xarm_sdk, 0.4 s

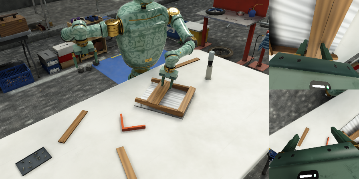R 363 -506 287, 0 0 -100, -1 100 0, 110. L 518 -45 70, -9 -8 -99, -77 -63 12, 46. Base. Camera 1575 -675 893, -77 29 -57, 39 92 -6
right.set_servo_cartesian([363.5, -506.0, 286.6, 180.0, -0.1, -179.2])
right.set_gripper_position(850)
left.set_servo_cartesian([517.8, -44.6, 69.8, 173.0, -0.3, -50.6])
left.set_gripper_position(352)
base.move(0.0, 0.0, 0.0)

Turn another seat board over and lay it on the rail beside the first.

right.set_servo_cartesian([363.4, -505.7, 286.7, 179.9, -0.1, -179.3])
left.set_servo_cartesian([522.7, -51.4, 116.5, 175.5, 0.1, -50.3])
